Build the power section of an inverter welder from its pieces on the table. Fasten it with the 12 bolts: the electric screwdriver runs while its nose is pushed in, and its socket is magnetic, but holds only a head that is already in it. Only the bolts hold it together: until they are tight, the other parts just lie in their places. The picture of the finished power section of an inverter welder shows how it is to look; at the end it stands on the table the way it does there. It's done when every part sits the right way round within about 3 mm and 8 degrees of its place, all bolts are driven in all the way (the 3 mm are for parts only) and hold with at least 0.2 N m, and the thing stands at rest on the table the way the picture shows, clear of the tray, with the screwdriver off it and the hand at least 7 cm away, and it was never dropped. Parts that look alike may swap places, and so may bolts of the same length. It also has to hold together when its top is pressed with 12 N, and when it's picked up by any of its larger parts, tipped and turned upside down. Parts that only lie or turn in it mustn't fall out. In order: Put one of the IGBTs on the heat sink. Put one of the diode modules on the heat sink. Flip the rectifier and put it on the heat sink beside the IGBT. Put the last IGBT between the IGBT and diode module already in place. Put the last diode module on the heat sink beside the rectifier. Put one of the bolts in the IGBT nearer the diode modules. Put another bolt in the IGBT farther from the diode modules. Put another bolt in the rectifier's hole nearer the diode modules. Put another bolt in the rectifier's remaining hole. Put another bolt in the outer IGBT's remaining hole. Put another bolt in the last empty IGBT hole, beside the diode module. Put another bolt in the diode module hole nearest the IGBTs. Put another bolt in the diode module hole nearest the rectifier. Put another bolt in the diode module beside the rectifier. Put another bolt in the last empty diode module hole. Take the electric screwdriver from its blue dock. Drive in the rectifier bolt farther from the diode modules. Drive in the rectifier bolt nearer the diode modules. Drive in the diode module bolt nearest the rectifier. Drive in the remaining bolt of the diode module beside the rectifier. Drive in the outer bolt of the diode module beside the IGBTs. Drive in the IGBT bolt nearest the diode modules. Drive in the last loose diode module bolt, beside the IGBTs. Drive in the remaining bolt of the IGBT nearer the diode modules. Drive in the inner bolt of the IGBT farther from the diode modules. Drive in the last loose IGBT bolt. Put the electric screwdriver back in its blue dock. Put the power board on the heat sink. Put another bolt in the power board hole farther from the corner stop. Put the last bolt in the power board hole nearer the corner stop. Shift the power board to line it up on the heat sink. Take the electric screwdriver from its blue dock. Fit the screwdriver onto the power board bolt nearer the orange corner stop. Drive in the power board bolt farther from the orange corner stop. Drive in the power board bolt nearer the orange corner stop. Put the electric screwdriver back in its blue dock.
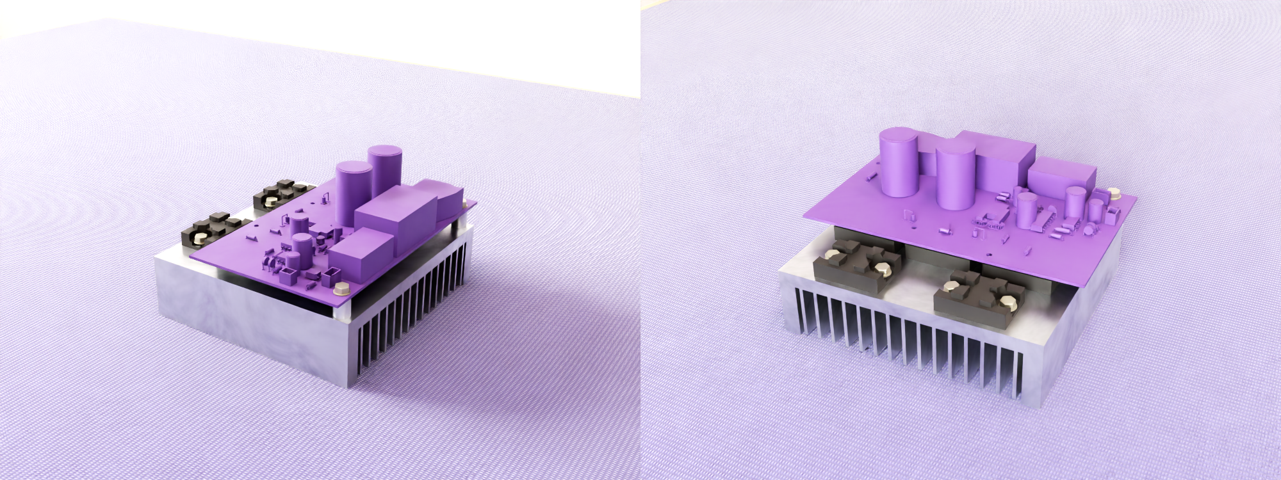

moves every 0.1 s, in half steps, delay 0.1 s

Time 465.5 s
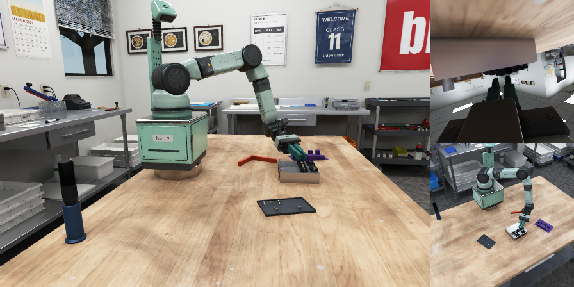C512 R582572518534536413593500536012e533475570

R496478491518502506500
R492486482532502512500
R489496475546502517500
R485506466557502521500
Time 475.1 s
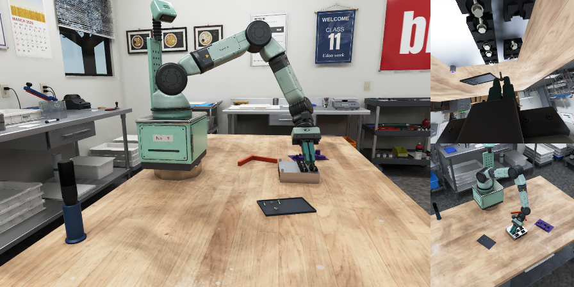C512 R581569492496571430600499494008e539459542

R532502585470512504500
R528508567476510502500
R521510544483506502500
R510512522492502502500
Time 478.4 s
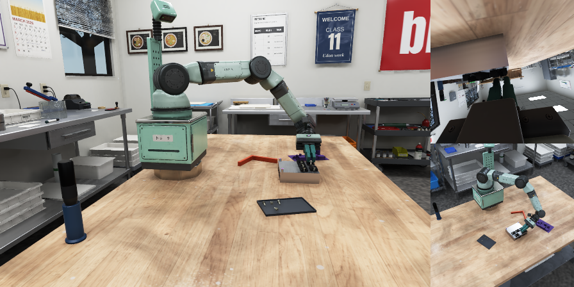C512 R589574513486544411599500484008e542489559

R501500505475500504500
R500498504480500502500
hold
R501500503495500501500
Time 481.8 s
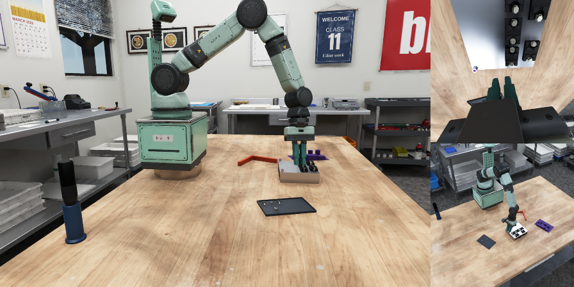C512 R571572491500597477600500499012e530444503

R438510411509486501500
R437514406503486502500
R438514407502486501500
R435514405503486502500
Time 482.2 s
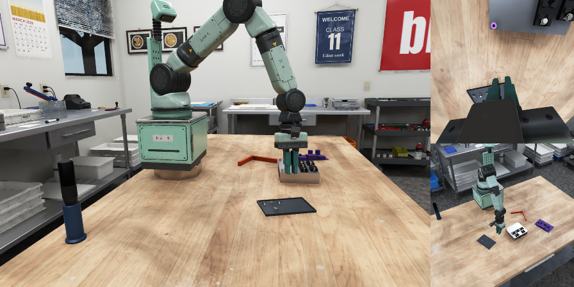C512 R558574470502599489599499511012e520443483

R440516412506488501500
R442522416511488502500
R453526434511490502500
R463526448511492502500
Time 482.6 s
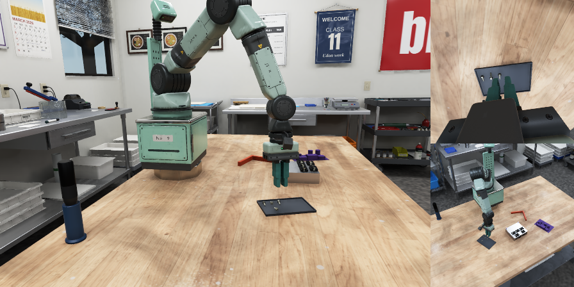C512 R545578452502600494598500520012e508447465

R475524467508494502500
R487518483
R498510496
hold
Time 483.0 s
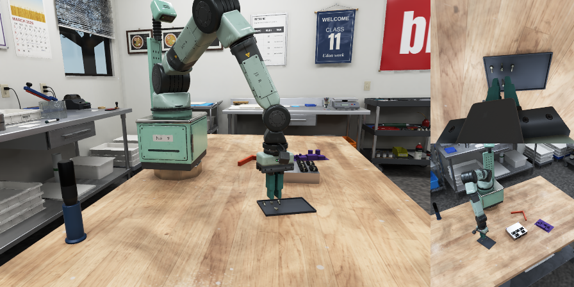C512 R540582444500600499597500524012e500453455

hold
hold
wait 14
R502502497500500500503
R504504489497500498500
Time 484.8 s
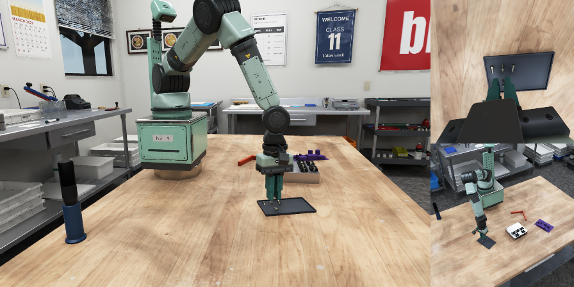C512 R539583444500600499597500524012e501453455

R506508478492498498500
R508510466488498497500
R508514463488498497500
R506516473490500497500
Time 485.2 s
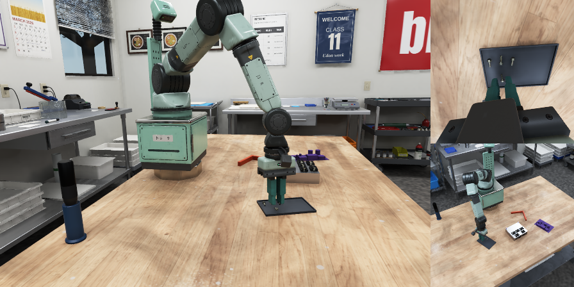C512 R541585439502600493597500525015e503454456

R504516486494498499500
R501516494
R501512498
R500508500
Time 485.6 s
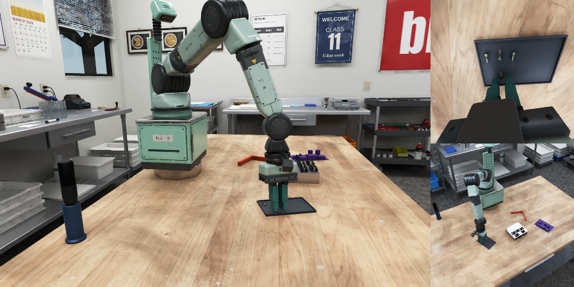C512 R541588436503599490597500526015e506456457

hold
hold
R500500500500500500485
hold
hold
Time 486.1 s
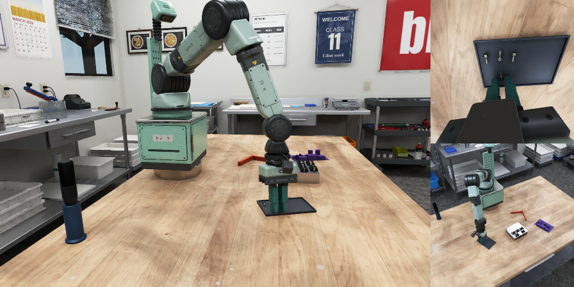C512 R541589436503599490597500526015e507457457

hold
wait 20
R502496501
R502490501
R501484503
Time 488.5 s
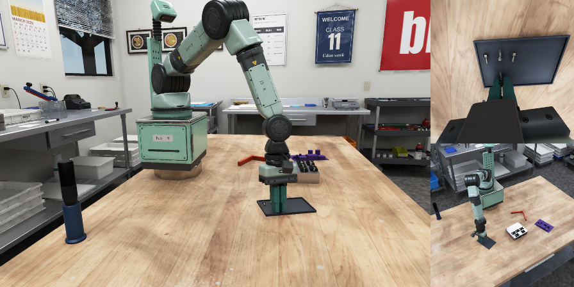C512 R541588436503599490597500526008e506457457

R500478504500502500500
R508472514498504499500
R518470529498504499500
R533470551498506499500
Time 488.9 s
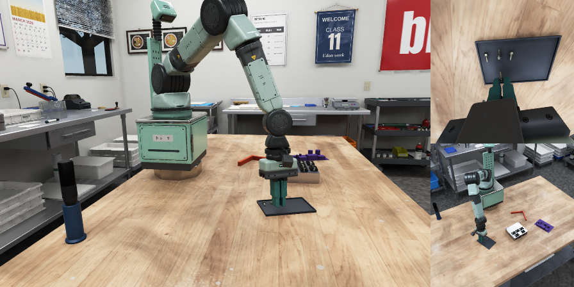C512 R542584437503599489597500525008e506453459

R541474570499510502500
R548476588499512502500
R552478597500512500500
R554480598503512499500
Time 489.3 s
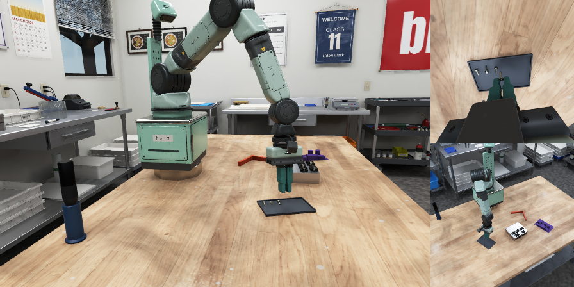C512 R548579448502599488598500520008e513448470

R557482598504514500500
R555484597503514502500
R556486599502512501500
R556488595496512500500
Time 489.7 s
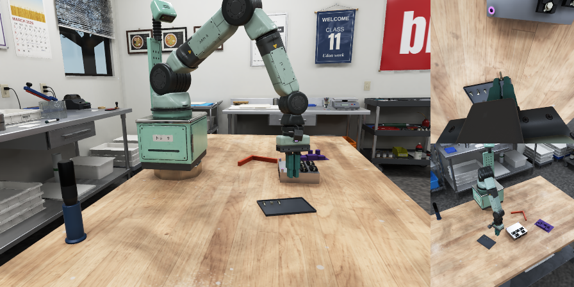C512 R561575471501599490600500509008e521445482

R559488599491514499500
R558488596482514499500
R555490592475512499500
R553492588462512501500e543520661
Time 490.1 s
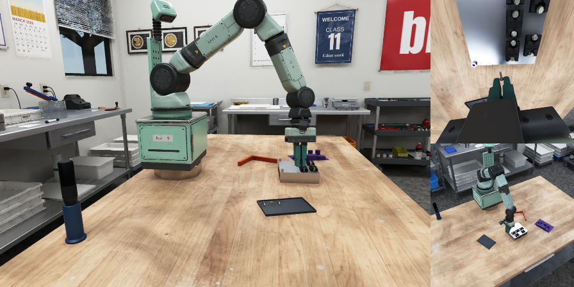C512 R572572490500599484600500500008e530445501

R550490582454512503500
R544488572444512505500
R541486565437510505500
R533488554434508506500
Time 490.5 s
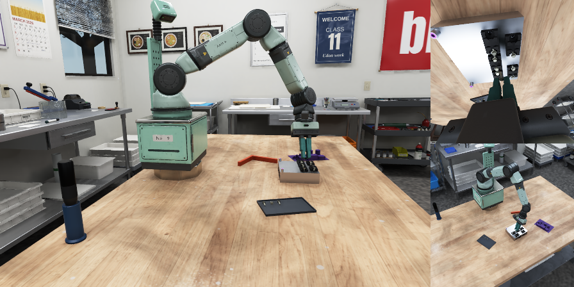C512 R582570508496589455600500491008e537452533

R530492548436508507500
R524502542445506507500
R519508532457504507500
R512512516475502504500
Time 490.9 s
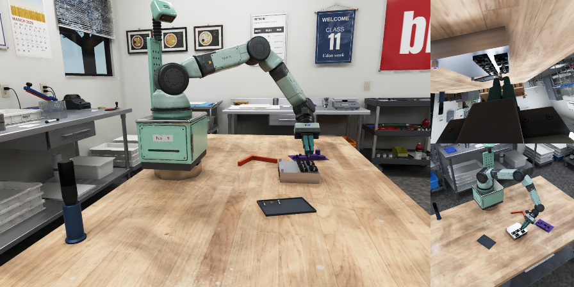C512 R588568517490565425599499486008e540472556

R506512506489502503500
R502508501
R500504500499500502500
hold
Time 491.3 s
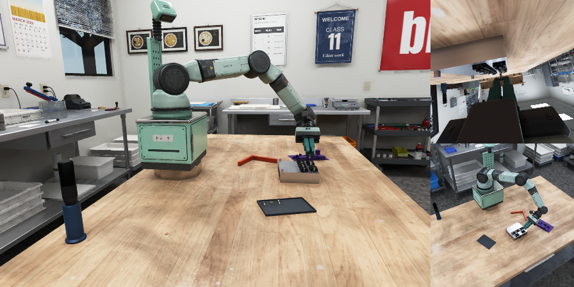C512 R590570521487552416599500484008e540483560

hold
hold
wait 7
R500504500
R499512502
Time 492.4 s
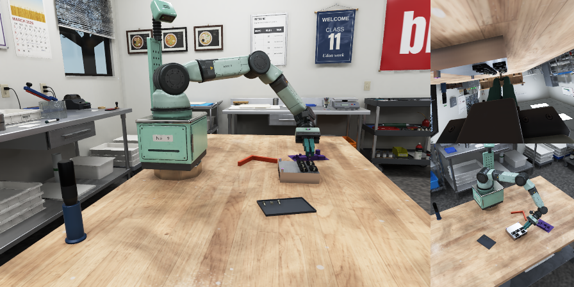C512 R590570521487552416599500484008e541483560

R499516502
R500514500
R500508500
R500506500
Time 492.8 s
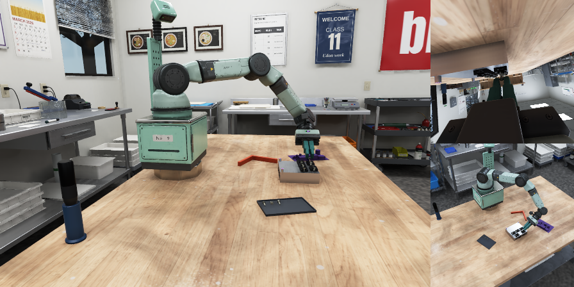C512 R590573521487552416599500484008e541485560

R500506500
R499504497
R499502497
R500502496
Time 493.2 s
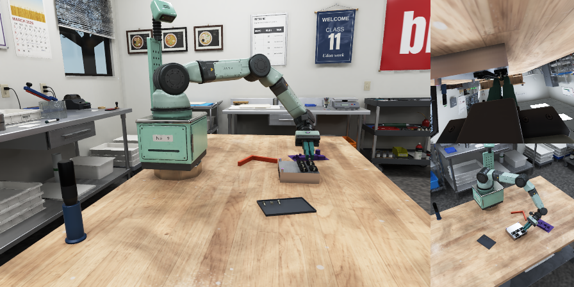C512 R590574521487552416599500484008e541486560

R500502496498500499500
R501502498496500500500
R501500503489500503500
R500498504479500504500
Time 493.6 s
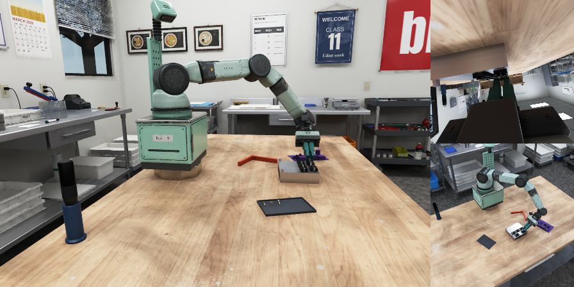C512 R590574520487551415599499484008e541487560

R500498504472500505500
R501500505470500504500
R500500507475500504500
R501500505482500503500
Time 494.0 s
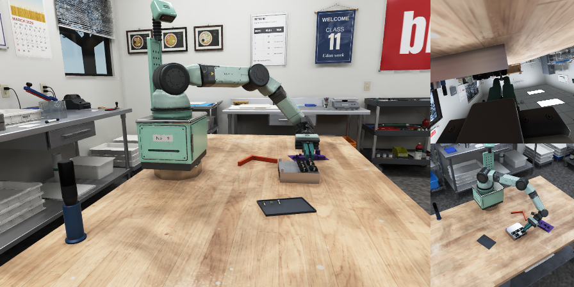C512 R590574521485536408599500484008e540498563

R500500504489500503500
hold
hold
hold
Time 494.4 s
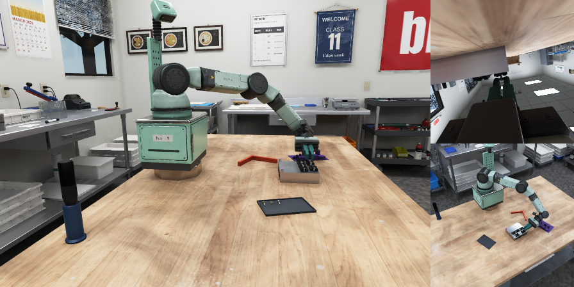C512 R590574522485526405599500484008e539505564

hold
hold
hold
hold
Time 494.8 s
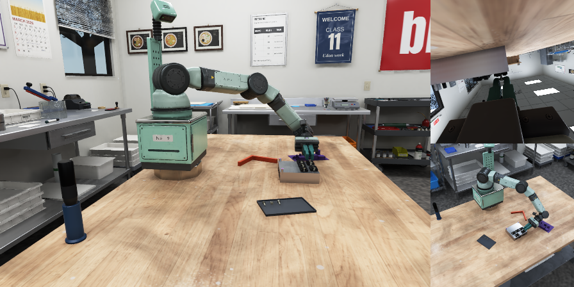C512 R590574522485526405599500484008e539505564

hold
hold
R499500502500500500514
R499500502500500500504
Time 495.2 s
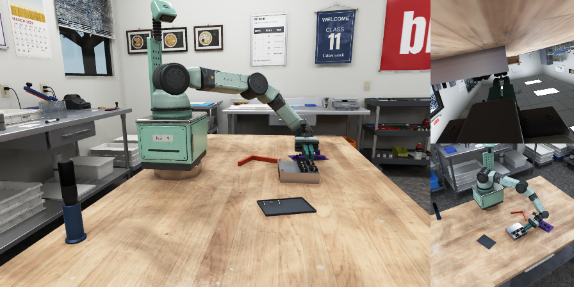C512 R590574522485526405599500484008e539505564

R502498501
R503494499
R501486498
R498478499
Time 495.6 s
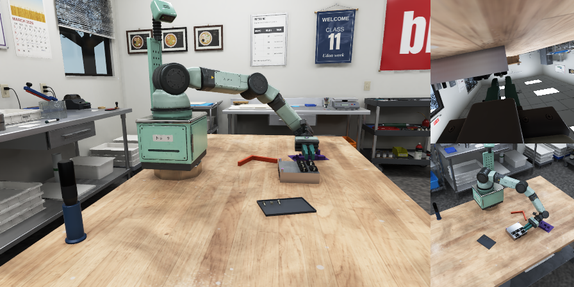C512 R591573522485526405599500484012e539505564

R495474497503506499500
R488474489507514500500
R476478474511528497500
R462488462517540494500
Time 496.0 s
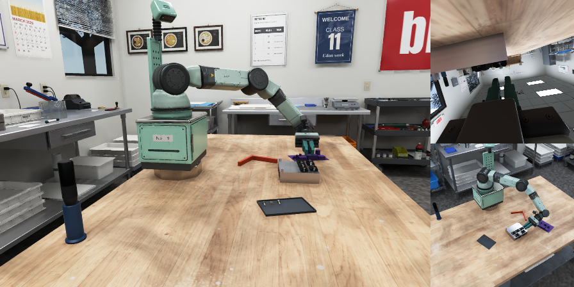C512 R589569521481528406598500480012e540499563

R453496454521552491500
R447500448523560488500
R442504444525566484500
R446506446524566482500
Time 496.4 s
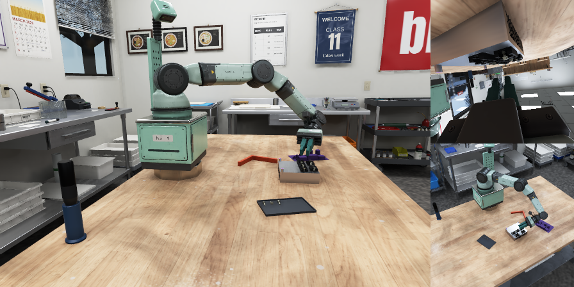C512 R580567512454542422586499449012e544491551

R449508448521566480500
R449508448518568476500
R451508449515568474500
R456508449512566472500
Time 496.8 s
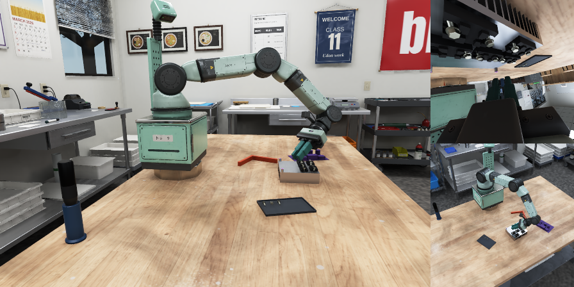C512 R570569501433560457553499415012e547481532

R458510448509566473500
R459508446505566471500
R459510444503566471500
R460510442499566469500
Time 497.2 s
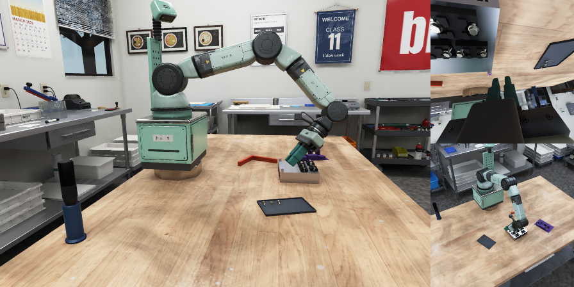C512 R561571490434575493509499400012e544470513

R463512444495564472500
R465510441491566472500
R463510440488566472500
R464510438484564475500
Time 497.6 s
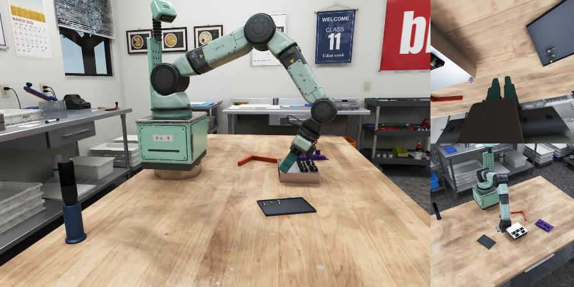C512 R553573478455587518463499407012e537459497

R463512437483564477500
R464512435480564479500
R461510431477566480500
R463510432475566483500e469478473
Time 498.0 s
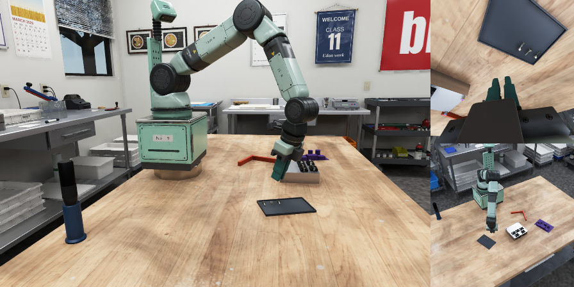C512 R546576465480596522425499434012e528451487

R459512430475564488500
R462514434475560490500
R466518443478552494500
R475522455481540496500
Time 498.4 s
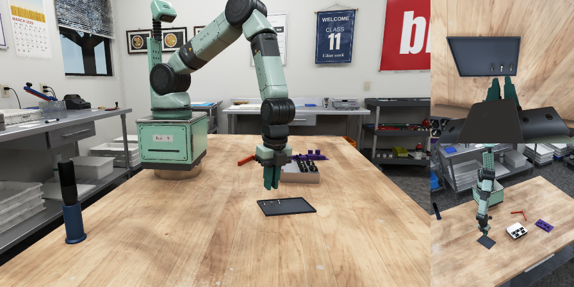C512 R538578451497599510403500474012e522448481

R485522470487526499500
R491518483493514500500
R496512495
R498506499500502500500
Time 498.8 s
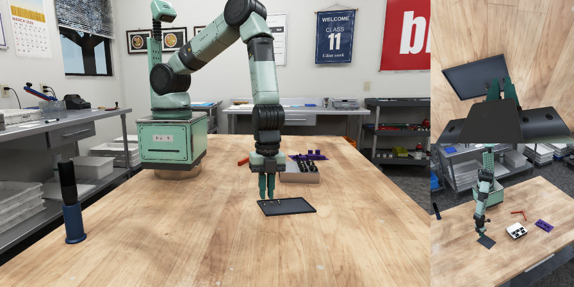C512 R534582444500600500400500495012e522450478

hold
hold
hold
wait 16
R499502509502498501500
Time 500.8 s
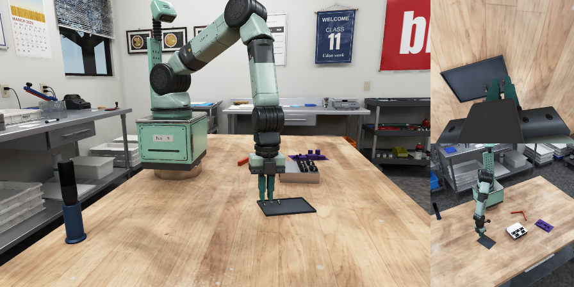C512 R534583444500600500400500496012e522451478

R499504518505498503500
R496510530510496506500
R494512538513496510500
R497514533511496509500
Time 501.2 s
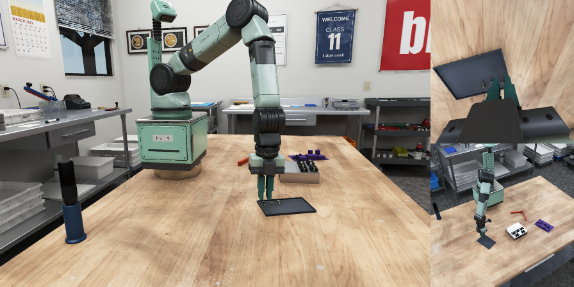C512 R533584448497600505400497494012e523452479

R500516523509496505500
R499516509
R501514503502500501500
R500510500
